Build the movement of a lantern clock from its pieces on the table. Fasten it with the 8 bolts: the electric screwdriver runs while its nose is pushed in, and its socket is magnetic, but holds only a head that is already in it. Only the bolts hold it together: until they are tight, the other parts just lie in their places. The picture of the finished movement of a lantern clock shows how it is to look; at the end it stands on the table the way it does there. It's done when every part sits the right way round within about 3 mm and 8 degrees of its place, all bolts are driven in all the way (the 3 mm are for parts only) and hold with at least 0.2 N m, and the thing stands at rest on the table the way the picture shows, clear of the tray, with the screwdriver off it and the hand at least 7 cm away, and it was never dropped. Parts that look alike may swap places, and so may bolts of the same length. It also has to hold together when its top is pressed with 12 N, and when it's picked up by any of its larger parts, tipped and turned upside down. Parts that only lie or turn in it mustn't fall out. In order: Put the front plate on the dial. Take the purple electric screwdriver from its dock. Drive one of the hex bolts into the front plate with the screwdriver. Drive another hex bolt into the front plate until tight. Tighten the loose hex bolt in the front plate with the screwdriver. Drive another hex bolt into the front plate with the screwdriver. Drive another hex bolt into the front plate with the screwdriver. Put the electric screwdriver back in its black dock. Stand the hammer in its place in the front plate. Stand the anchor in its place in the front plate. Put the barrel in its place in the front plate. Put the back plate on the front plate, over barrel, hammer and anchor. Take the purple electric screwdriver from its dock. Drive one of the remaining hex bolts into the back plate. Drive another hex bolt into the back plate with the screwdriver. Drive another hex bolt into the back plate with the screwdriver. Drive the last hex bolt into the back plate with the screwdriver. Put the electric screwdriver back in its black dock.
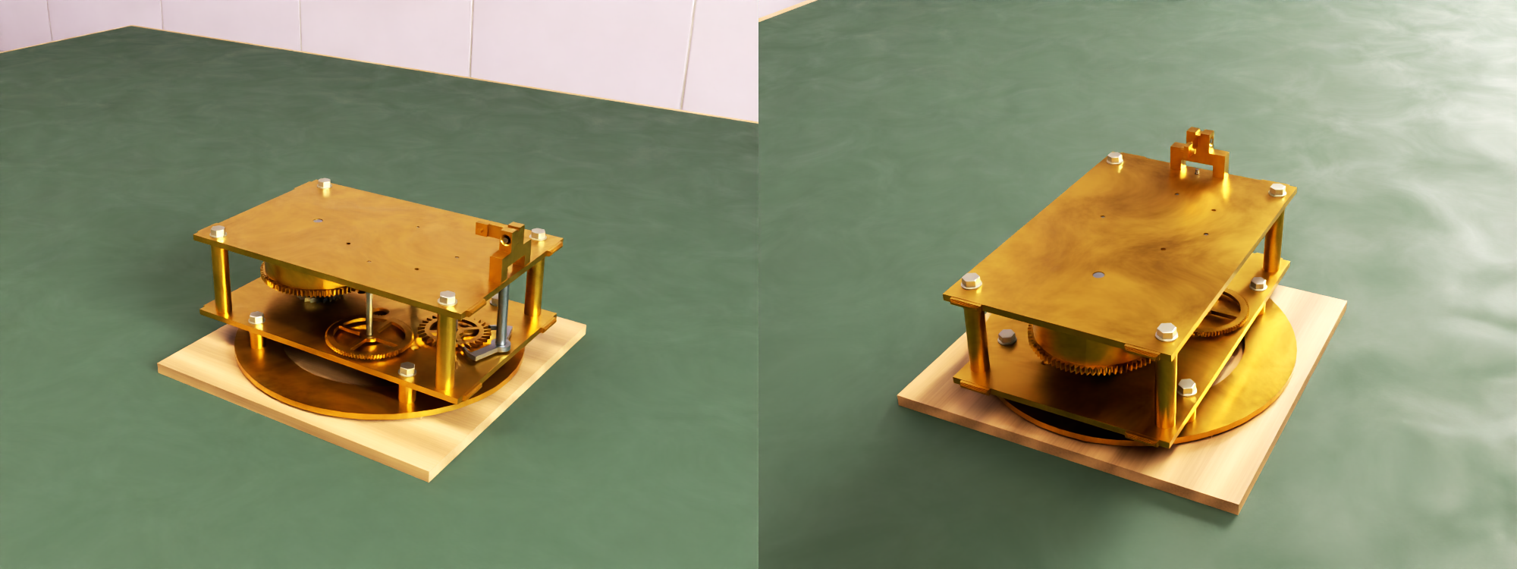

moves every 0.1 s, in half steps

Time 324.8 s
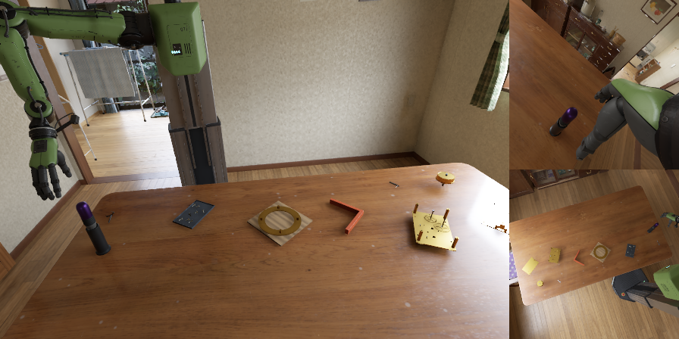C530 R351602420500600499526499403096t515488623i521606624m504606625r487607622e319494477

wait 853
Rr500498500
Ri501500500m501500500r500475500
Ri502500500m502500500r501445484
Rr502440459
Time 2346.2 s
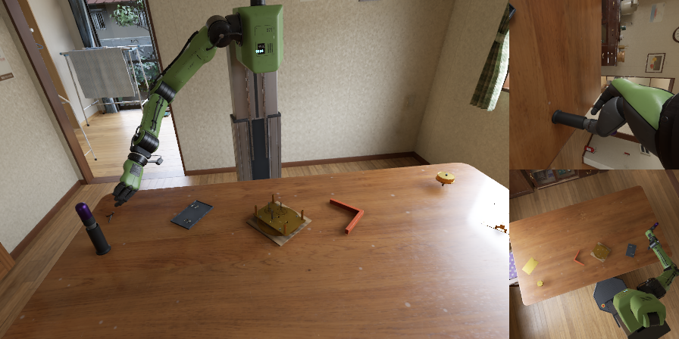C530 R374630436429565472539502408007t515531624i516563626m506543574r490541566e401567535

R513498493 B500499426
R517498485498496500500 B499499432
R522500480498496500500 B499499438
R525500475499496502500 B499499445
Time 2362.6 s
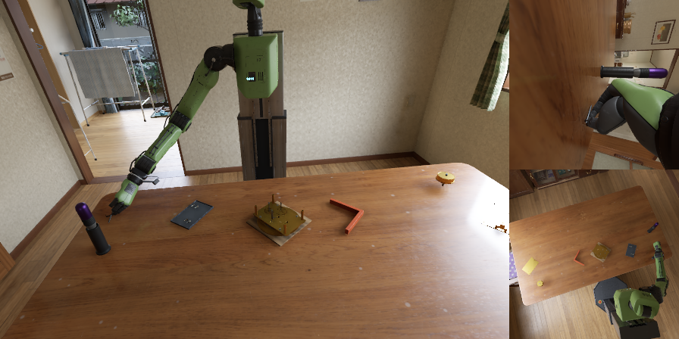C530 R350664462424563484520499402000t516540623i517553624m507545563r490543556e407607556

hold
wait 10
R500498500
R500496500
R500490500
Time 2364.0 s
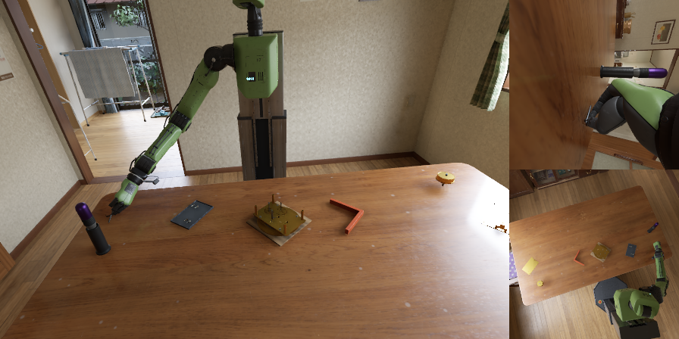C530 R350664462424563484520499402000t516540623i517553624m507545563r490543556e406607556

R500486500
R500480500500502500500
R500478500
R500482500
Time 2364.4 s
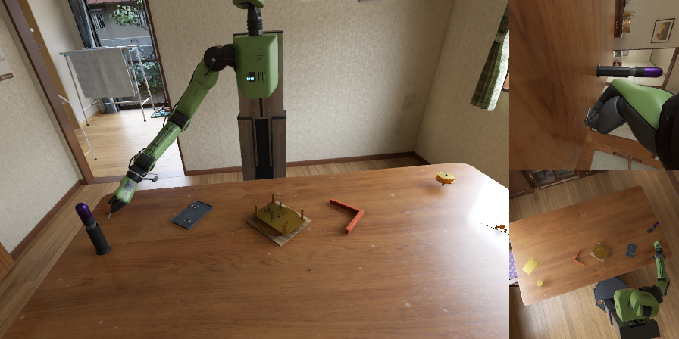C530 R350660462424563484519499402000t516540623i517553624m507545563r490543556e405606557

R502490500
R502494500500500500500
hold
hold
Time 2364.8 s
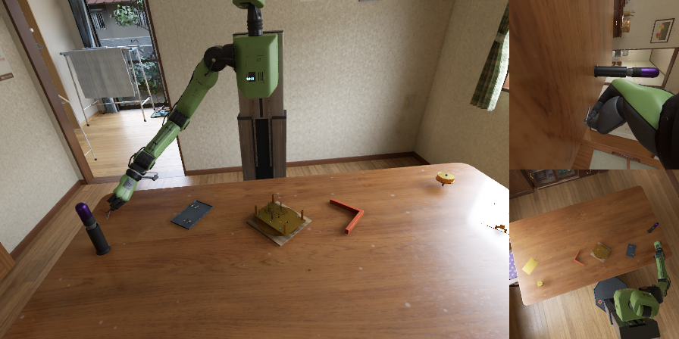C530 R350659462423562485519499402000t516540623i517553624m507545563r490543556e404605558

hold
hold
hold
hold
R500500500
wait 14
Rt502506498
hold
hold
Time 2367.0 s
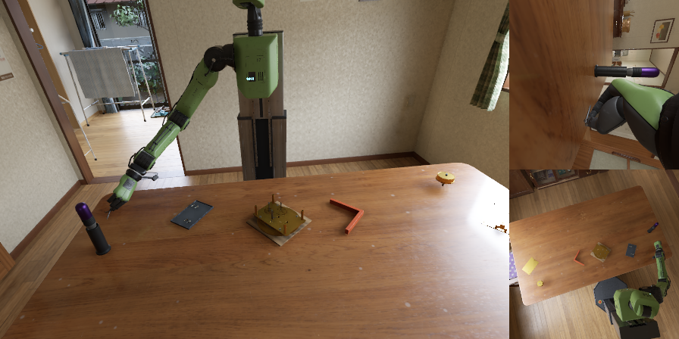C530 R350659462423562485519499402000t516540623i517553624m507545563r490543556e404605558

hold
hold
Rt501507498
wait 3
Ri501493498
Rt500506498
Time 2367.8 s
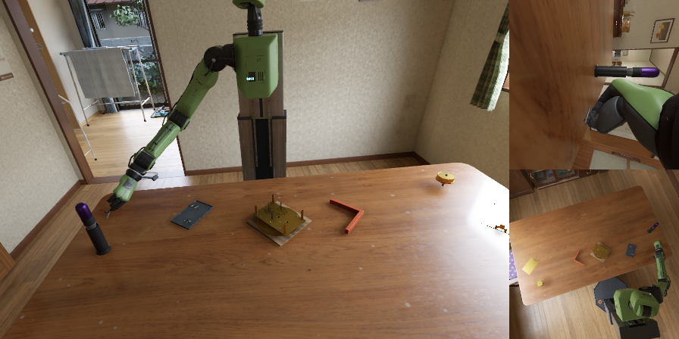C530 R350659462423562485519499402000t517540623i517553624m507545563r490543556e404605558

hold
Rt501507498
hold
hold
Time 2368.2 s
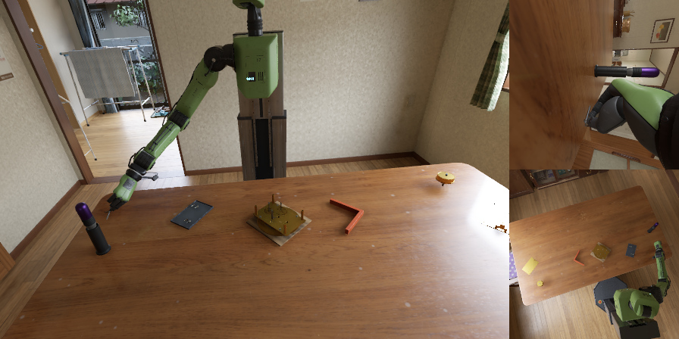C530 R350659462423562485519499402000t516540623i517553624m507545563r490543556e404605558

Ri501492497
hold
hold
Rt501508497
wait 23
Rt500507498
hold
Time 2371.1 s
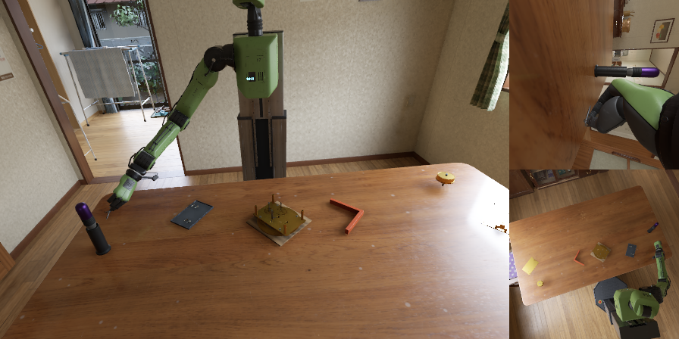C530 R350659462423562485519499402000t516540623i517553624m507545563r490543556e404605558

hold
Rt501508497
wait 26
Rt502508498
hold
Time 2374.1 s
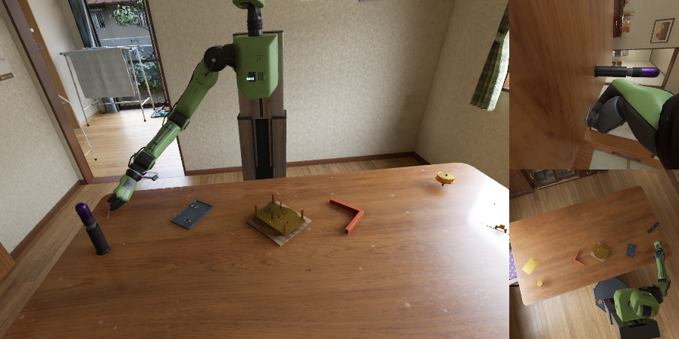C530 R350659462423562485519499402000t516540623i517553624m507545563r490543556e404605558

hold
Rt501508497i501491497
hold
hold
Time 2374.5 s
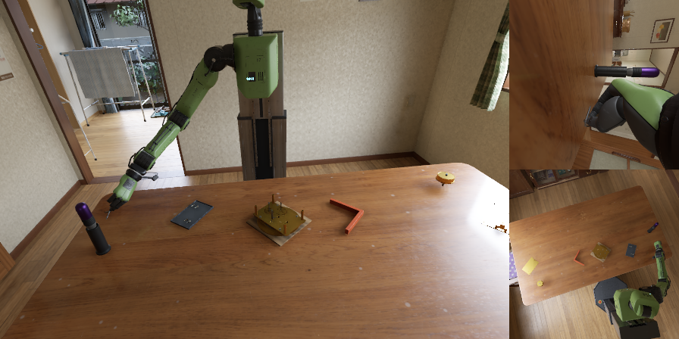C530 R350659462423562485519499402000t516540623i517553625m507545563r490543556e404605558

Rt501509497
hold
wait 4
R500500498500502498500
R499500496497506495500
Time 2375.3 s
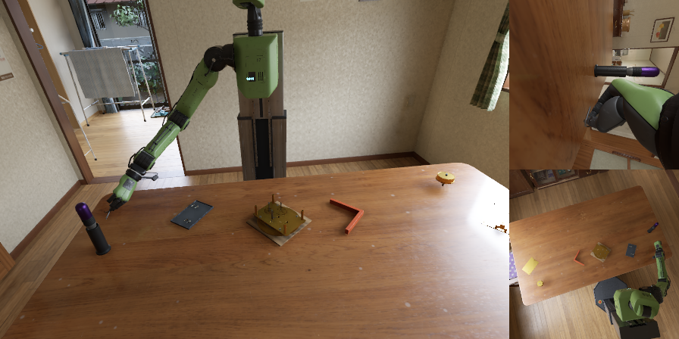C530 R350659462424563485518498402000t516540624i517553625m507545563r490543556e405605558

R498498499494510491500
R498498500491512488500
R496496501487516483500
R496496501484520479500
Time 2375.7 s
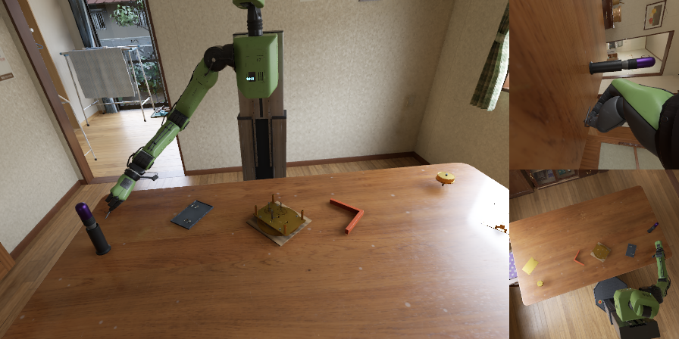C530 R350659462430570487507489401000t516540624i517553625m507545563r490543556e404605557

R494494501484522477500
R494492501483524475500
R494492501481524476500
R494494501481524476500
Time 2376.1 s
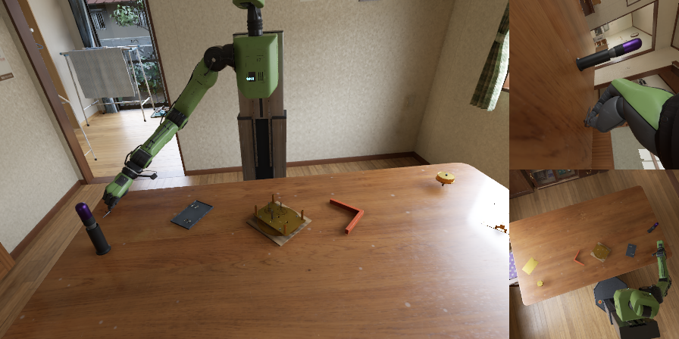C530 R349658462441580489487477403000t516540624i517553625m507545563r490543556e403604557

R494496501484524477500
R494496501484524477500
R494496501482524478500
R494496501482524478500
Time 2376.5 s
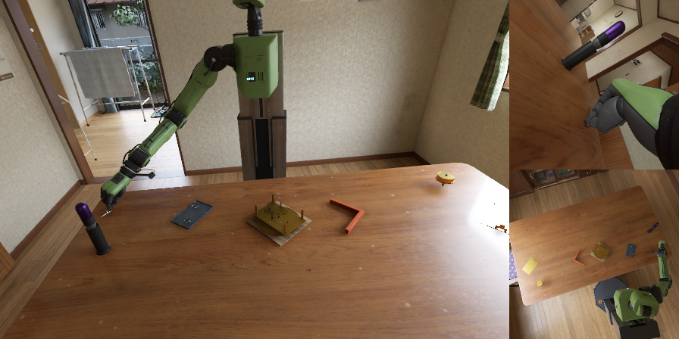C530 R349658463454588488466469411000t516540624i517553625m507545563r490543556e402603557

R494496501482524478500
R494494501482524478500
R495494503482526478500
R495496503482526478500
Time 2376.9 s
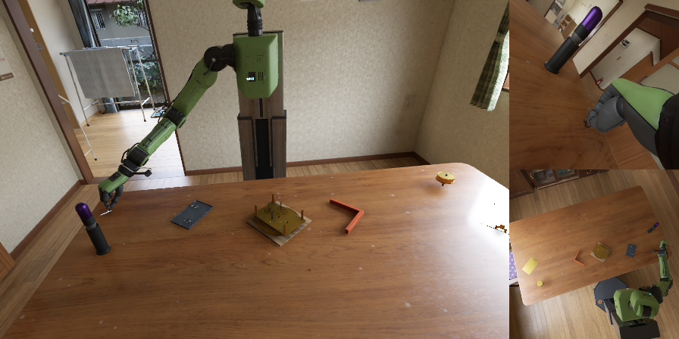C530 R348657463466592483445466423000t516540624i517553625m507545563r490543556e401602557

R495496503480524480500
R495496503480524480500t500509497
R497498503480526480500
R496498501482526480500
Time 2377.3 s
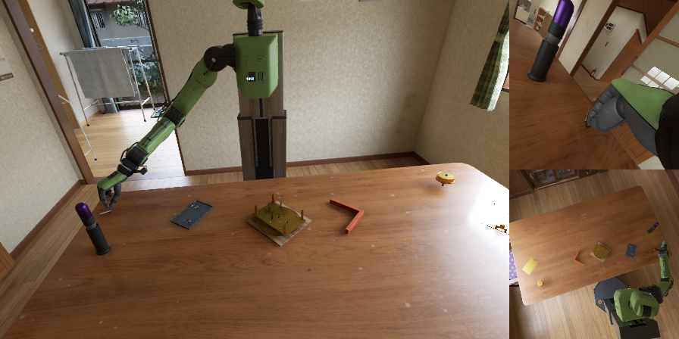C530 R348657463477594475428466440000t515540624i516553625m507545563r490543556e400601557

R494498501480526480500
R495498503480526480500
R495500505480526480500
R495498505480526480500
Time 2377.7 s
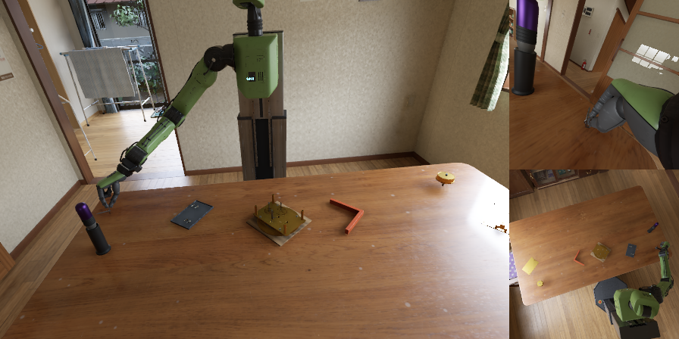C530 R347656463486593466413471459000t515541623i516553625m507545563r490543556e400601558

R495500503481526482500
R497500503481526482500
R497502503480526480500
R497500505481526482500t502508497
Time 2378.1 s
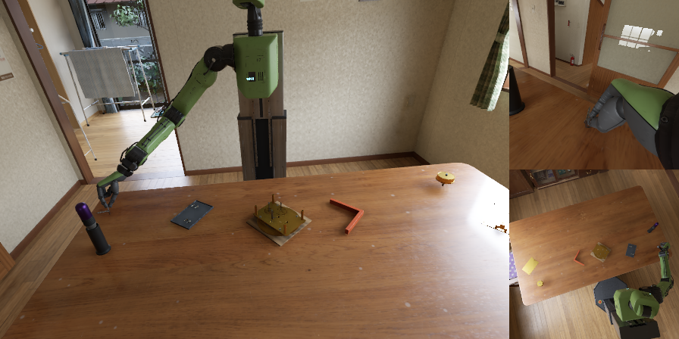C530 R347656463491589455404480480000t515541623i516553625m507545563r490543556e400601558

R497502505481526482500
R497502505481526482500
R497504505479528483500t501509497
R497502505479528483500
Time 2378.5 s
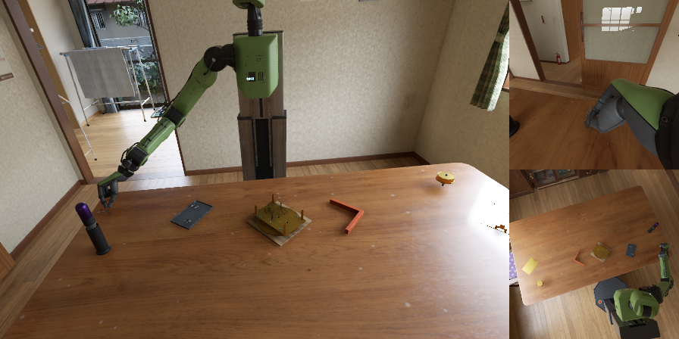C530 R346656463493583444400492501000t516540623i517553625m507545563r490543556e400601558

R499504504481526482500
R499504504481526482500
R499504504479528483500i502490496
R500504506479528483500
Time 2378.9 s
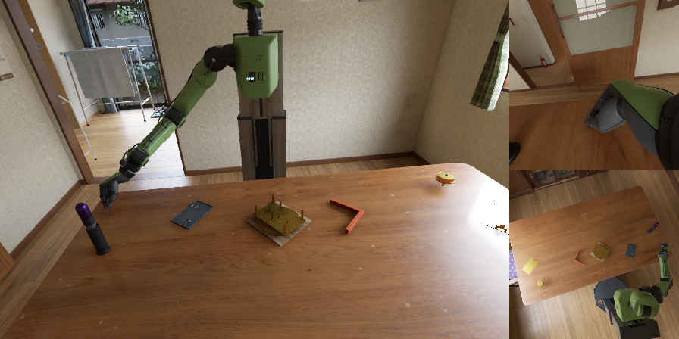C530 R345657464492574434402507520000t516540624i517553625m507545563r490543556e401602558

R500506506480526485500
R499506504481524484500
R500504502489516490500
hold
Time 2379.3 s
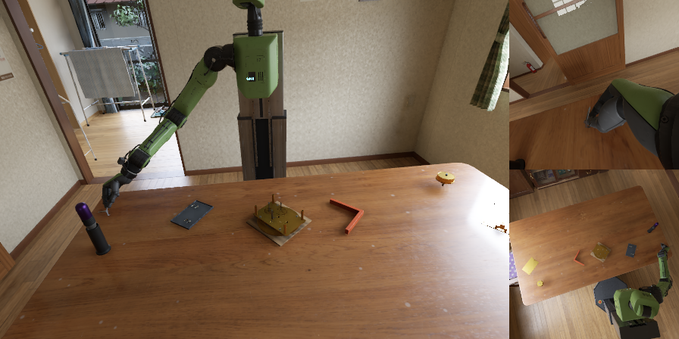C530 R345657464488568428407519533000t516540624i517553625m507545563r490543556e402603558

R500498500500502500500
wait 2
R500500500
Ri501491497
hold
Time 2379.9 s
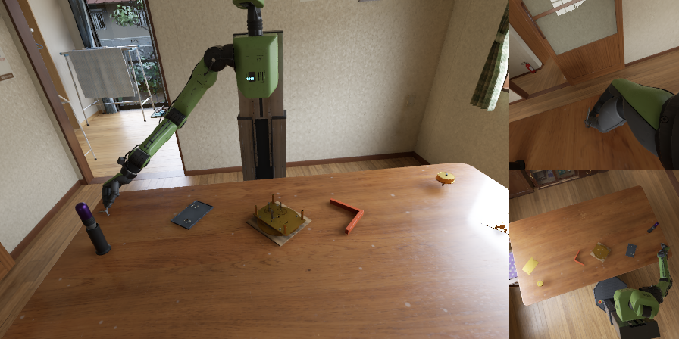C530 R345657464488568428408519533000t516540624i517553625m507545563r490543556e402603558

hold
hold
hold
R500500500498500500500
R500502502492510494500
